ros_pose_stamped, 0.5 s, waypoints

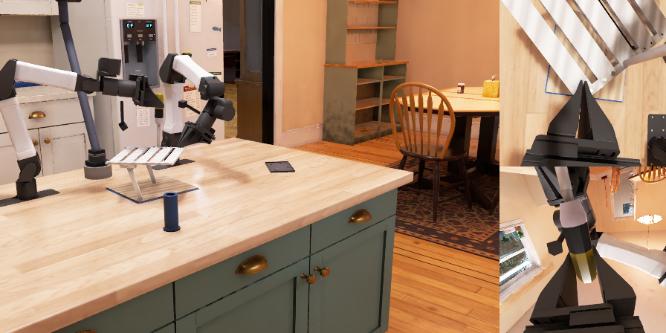R 262 101 282, 45 88 -15, -89 45 0, 27. L 324 134 149, -9 -60 -79, -99 11 3, 3. Camera 1772 -1031 548, -67 70 -25, 72 69 0
right_pose: {position: {x: 0.2619, y: 0.1011, z: 0.2820}, orientation: {x: -0.396, y: 0.646, z: 0.341, w: 0.556}}
right_gripper: {position: 0.0275}
left_pose: {position: {x: 0.3245, y: 0.1338, z: 0.1494}, orientation: {x: 0.635, y: -0.702, z: 0.204, w: 0.248}}
left_gripper: {position: 0.0030}

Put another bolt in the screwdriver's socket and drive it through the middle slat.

right_pose: {position: {x: 0.2615, y: 0.0999, z: 0.2859}, orientation: {x: -0.392, y: 0.645, z: 0.342, w: 0.560}}
right_gripper: {position: 0.0178}
left_pose: {position: {x: 0.3249, y: 0.1337, z: 0.1501}, orientation: {x: 0.636, y: -0.700, z: 0.206, w: 0.251}}
left_gripper: {position: 0.0029}
